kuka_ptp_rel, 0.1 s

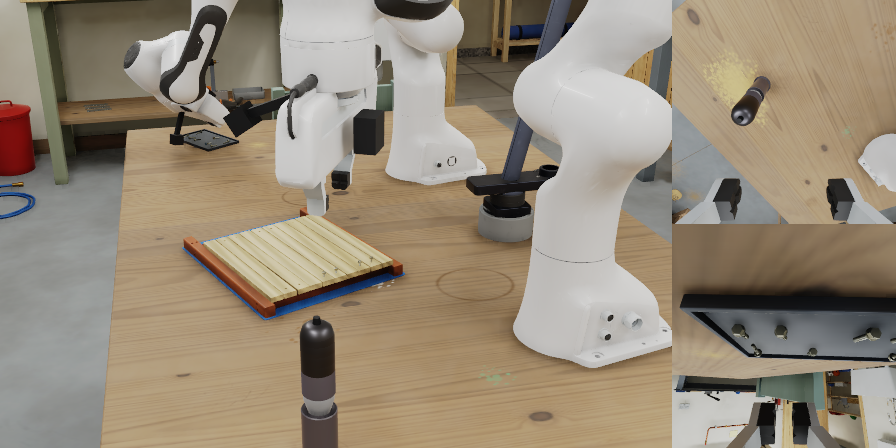R joints 6 45 -34 109 -14 61 -48, 488 -682 56, -63 -34 -70, 51 -86 -4, 11. L joints -7 -23 -17 142 -8 61 -50, 438 542 330, 0 0 -100, -50 -86 0, 60. Camera 587 1299 625, -18 -90 -40, -98 21 -2

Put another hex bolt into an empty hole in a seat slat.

R: PTP_REL {A1 -0.35, A2 0.63, A3 0.21, A4 -0.41, A5 0.11, A6 -0.27, A7 0.04}
